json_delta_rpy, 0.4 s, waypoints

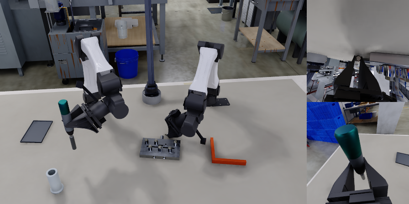R 442 -327 234, 41 -83 -38, -90 -44 0, 30. L 305 63 13, -40 -63 -66, 85 -53 0, 15. Camera 1211 -80 847, -81 6 -58, 8 100 -1

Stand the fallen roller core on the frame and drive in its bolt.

{"right": {"position": {"x": 0.1, "y": 0.0, "z": -0.2}, "rotation": {"roll": 0.1, "pitch": 0.1, "yaw": 0.0}, "grip": 0.27}, "left": {"position": {"x": 3.0, "y": -1.4, "z": 10.8}, "rotation": {"roll": -0.2, "pitch": -0.5, "yaw": 0.0}, "grip": 0.15}}
